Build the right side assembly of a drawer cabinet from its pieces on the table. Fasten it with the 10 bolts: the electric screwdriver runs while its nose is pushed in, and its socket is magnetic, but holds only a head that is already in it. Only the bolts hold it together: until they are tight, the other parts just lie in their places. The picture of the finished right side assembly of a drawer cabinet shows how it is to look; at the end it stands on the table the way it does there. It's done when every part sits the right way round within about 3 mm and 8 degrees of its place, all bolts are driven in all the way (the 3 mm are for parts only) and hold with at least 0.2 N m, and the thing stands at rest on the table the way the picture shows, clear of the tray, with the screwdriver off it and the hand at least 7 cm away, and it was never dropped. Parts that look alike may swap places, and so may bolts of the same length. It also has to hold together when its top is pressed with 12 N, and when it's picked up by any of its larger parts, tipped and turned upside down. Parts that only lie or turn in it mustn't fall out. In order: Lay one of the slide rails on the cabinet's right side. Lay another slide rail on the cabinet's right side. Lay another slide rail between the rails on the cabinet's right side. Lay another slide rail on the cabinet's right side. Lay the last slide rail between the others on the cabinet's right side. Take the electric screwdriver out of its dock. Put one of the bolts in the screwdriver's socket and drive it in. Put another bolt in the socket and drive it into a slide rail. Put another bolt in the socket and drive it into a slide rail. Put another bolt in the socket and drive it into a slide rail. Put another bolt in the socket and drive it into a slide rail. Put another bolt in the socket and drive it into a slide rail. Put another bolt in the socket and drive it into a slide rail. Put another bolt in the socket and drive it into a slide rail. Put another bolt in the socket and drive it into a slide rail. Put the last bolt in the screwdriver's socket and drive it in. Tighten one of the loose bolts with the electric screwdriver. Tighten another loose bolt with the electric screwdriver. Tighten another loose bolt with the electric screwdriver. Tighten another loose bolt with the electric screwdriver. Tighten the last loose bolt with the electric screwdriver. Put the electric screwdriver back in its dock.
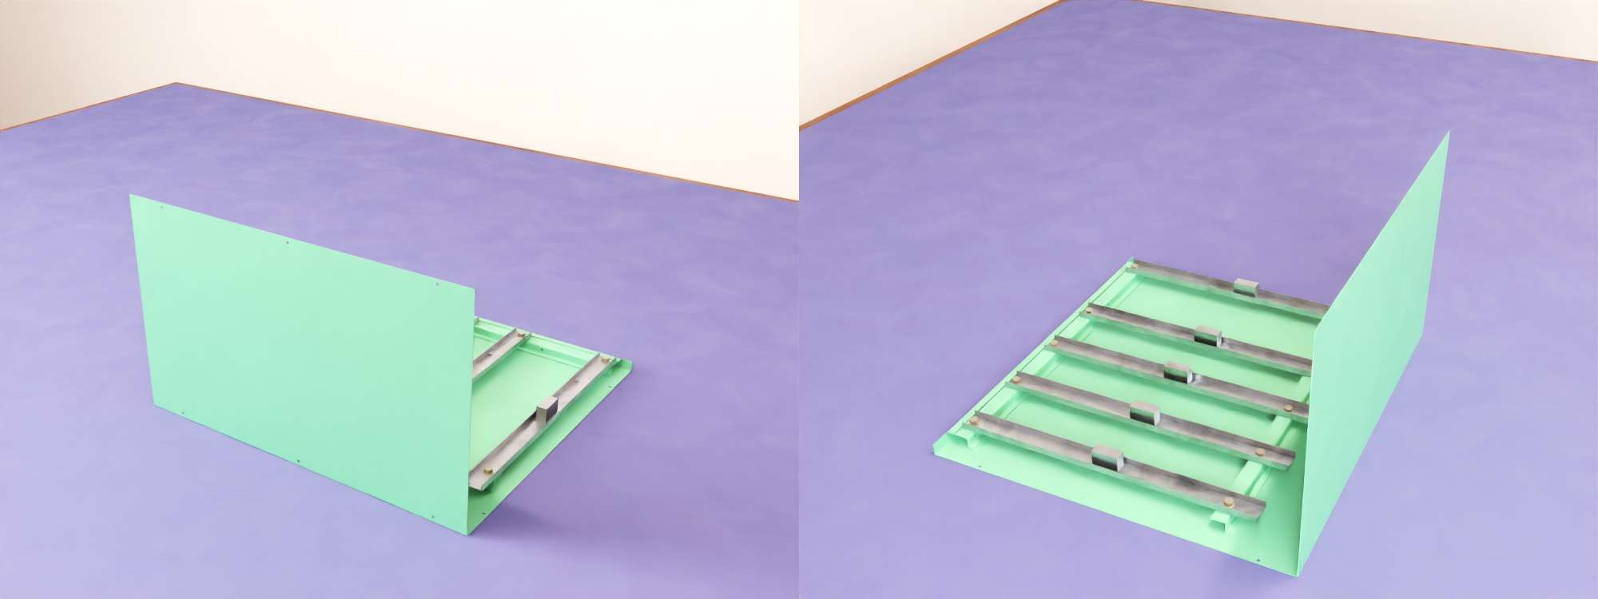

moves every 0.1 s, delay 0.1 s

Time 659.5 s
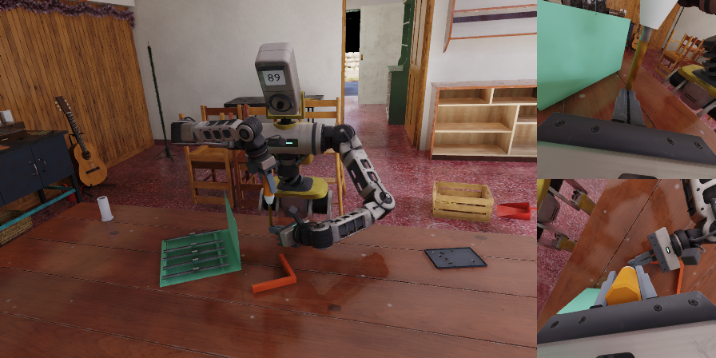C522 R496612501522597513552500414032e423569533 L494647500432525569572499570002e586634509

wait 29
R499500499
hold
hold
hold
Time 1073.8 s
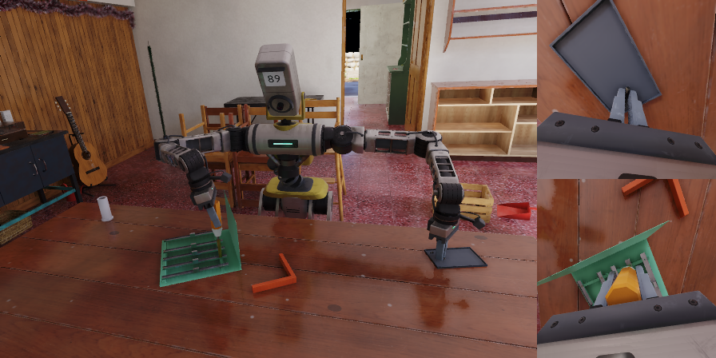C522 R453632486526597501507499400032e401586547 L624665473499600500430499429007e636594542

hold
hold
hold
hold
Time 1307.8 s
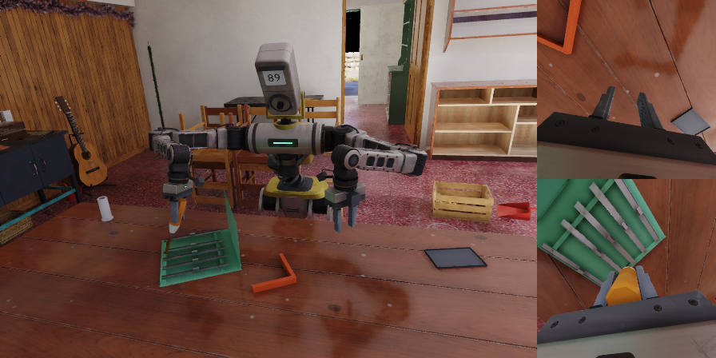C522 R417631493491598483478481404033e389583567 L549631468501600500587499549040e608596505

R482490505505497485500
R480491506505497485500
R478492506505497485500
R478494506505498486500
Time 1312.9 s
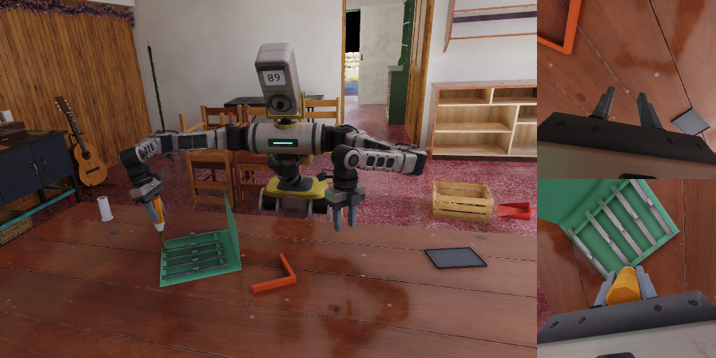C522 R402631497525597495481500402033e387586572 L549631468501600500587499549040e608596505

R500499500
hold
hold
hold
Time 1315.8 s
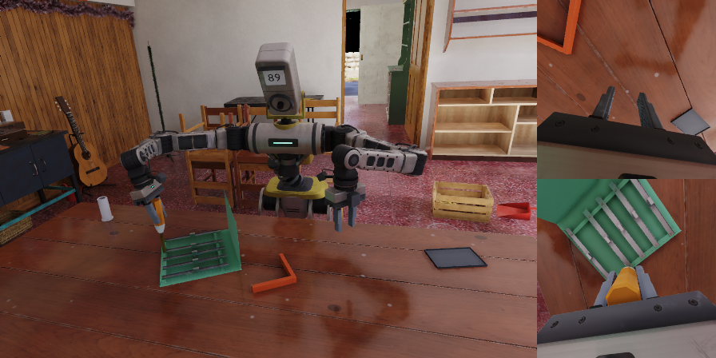C522 R403633497525597495481500402033e387587572 L549631468501600500587499549040e608596505

hold
hold
hold
hold
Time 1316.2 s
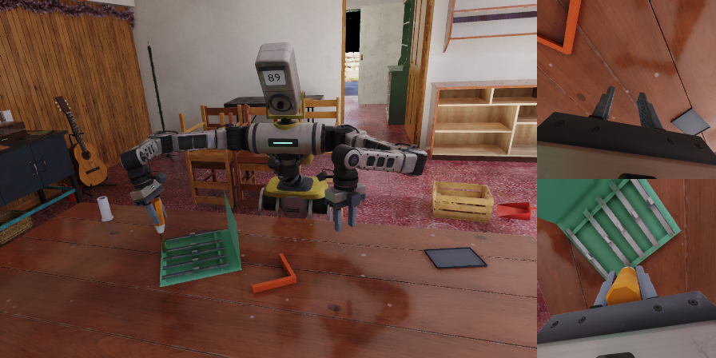C522 R403633497525597495481500402033e387587572 L549631468501600500587499549040e608596505

hold
hold
hold
hold
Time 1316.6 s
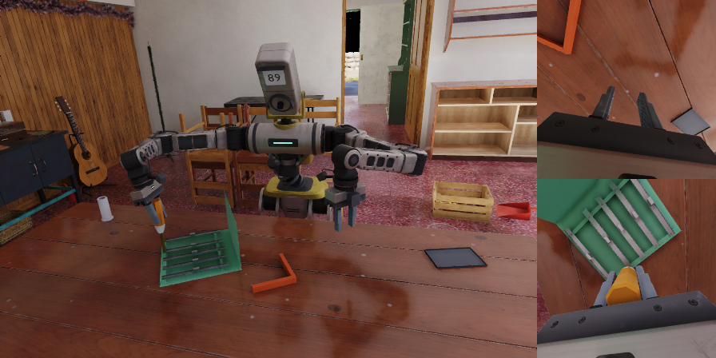C522 R403633497525597495481500402033e387587572 L549631468501600500587499549040e608596505

hold
hold
hold
hold
R500502500
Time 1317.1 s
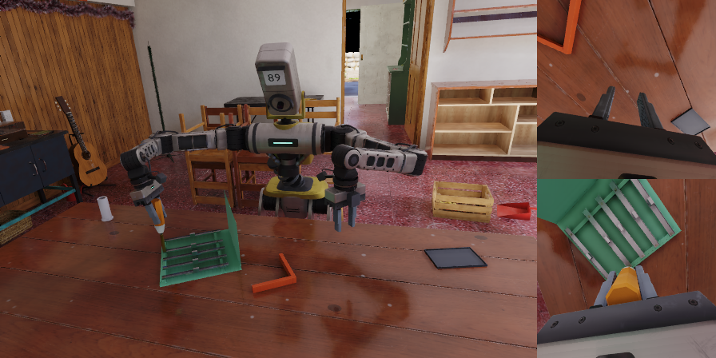C522 R403633497525597495481500402033e387587572 L549631468501600500587499549040e608596505

R500499500
R500499500
hold
hold
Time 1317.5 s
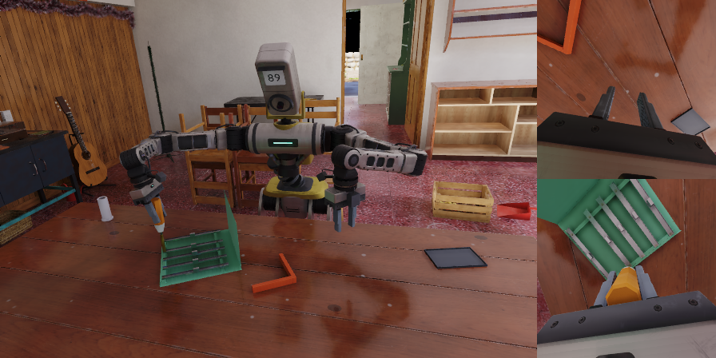C522 R403632497525597495481500402033e387587572 L549631468501600500587499549040e608596505

hold
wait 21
R502502501499500502500
R505502501498500505500
R510503502497500509500
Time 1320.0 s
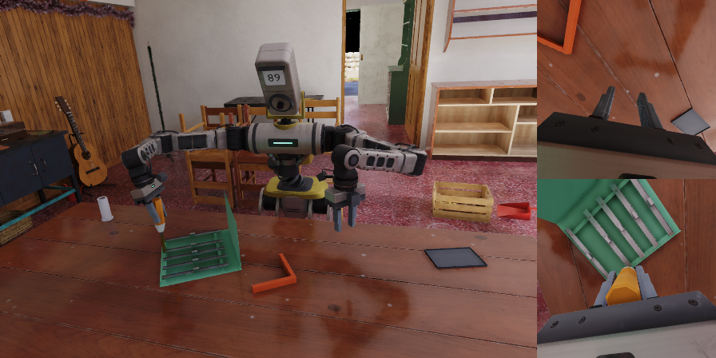C522 R403632497523597494481498402033e387587572 L549631468501600500587499549040e608596505

R514505504496500514500
R517506505495500516500
R517506505495500516500
R516507504495500516500
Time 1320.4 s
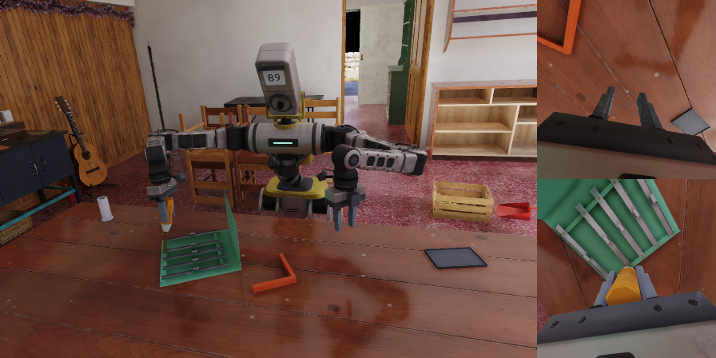C522 R411633499499599488482488402033e387585574 L549631468501600500587499549040e608596505

R515508504496500515500
R513506503496500512500
R510503503497500509500
R507499502498500505500
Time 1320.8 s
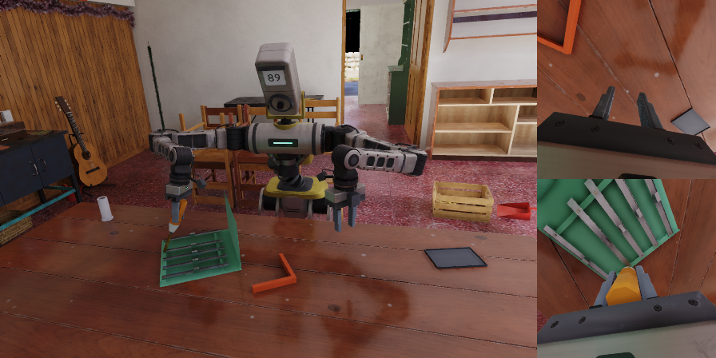C522 R416636501480596482486480403033e388585571 L549631468501600500587499549040e608596505

R505495501
R499492505500500498500
R494492512501500495500
R493494511501500496500
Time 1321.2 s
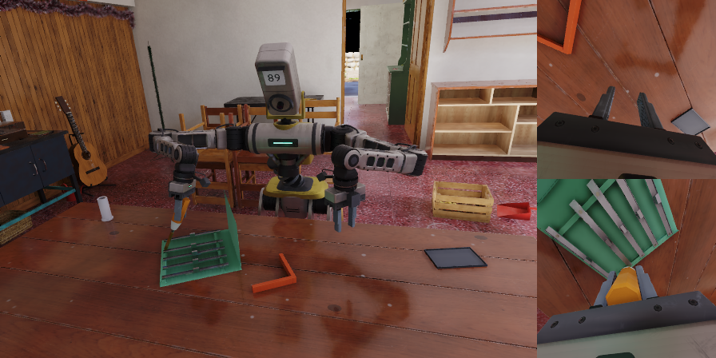C522 R417634502481597482485479403033e388585572 L549631468501600500587499549040e608596505

R497497505
hold
hold
hold
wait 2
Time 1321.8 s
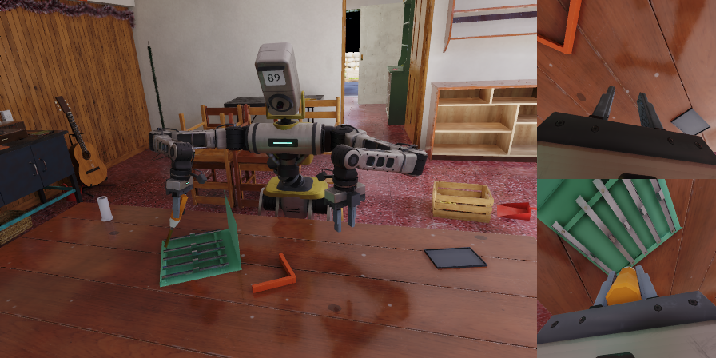C522 R415633505484597483485480403033e386585576 L549631468501600500587499549040e608596505

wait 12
R499498501501501499500
R499496501501503497500
R496494502501507495500
R493493505501511494500
R490493506501513492500
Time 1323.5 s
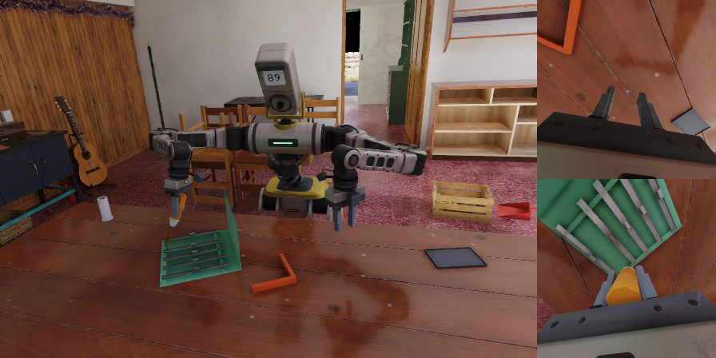C522 R414632505488598486476483404033e386585577 L549631468501600500587499549040e608596505

R488494507501514491500
R486494507501515491500
R486494507500515491500
R486495507499515491500
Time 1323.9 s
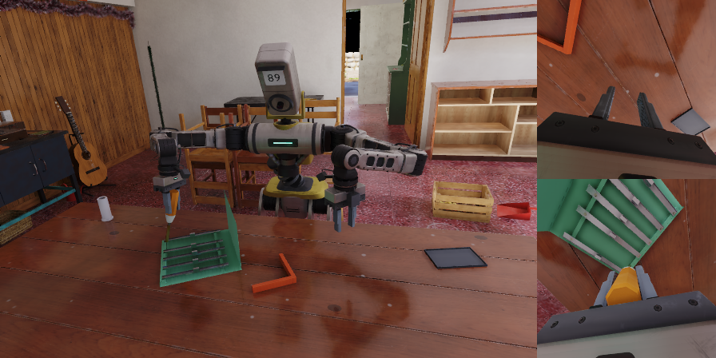C522 R409630508497599488457488410033e385585581 L549631468501600500587499549040e608596505

R486495507499515491500
R486495506499515491500
R486496506498515491500
R486497506497514492500
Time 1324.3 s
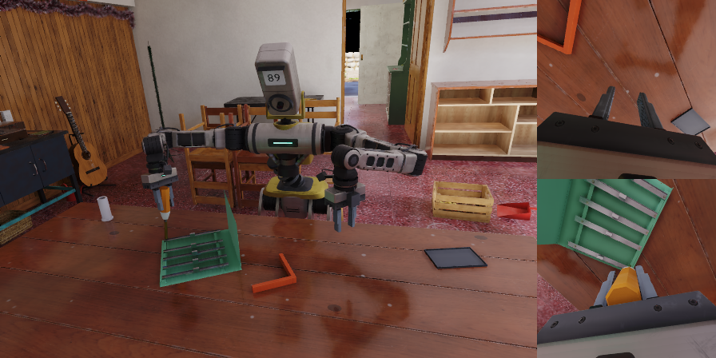C522 R403628511508599486437494422033e384587588 L549631468501600500587499549040e608596505

R486497506497513493500
R488499505498509495500
R492502503499505497500
R496503501
